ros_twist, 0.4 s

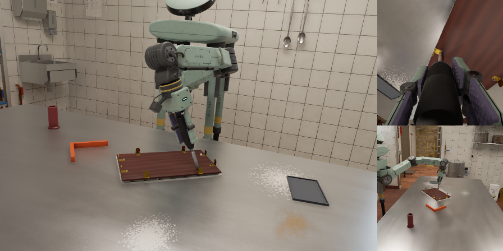R 742 241 131, -17 32 -93, -50 -84 -20, 34. Base. Camera 1494 492 403, -91 -30 -29, -34 94 8

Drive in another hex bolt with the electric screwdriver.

twist: {linear: {x: -0.032, y: 0.033, z: 0.015}, angular: {x: -0.30, y: -0.26, z: -0.01}}
gripper: {position: 0.000}
cmd_vel: {linear: {x: 0.000, y: 0.000}, angular: {z: 0.000}}
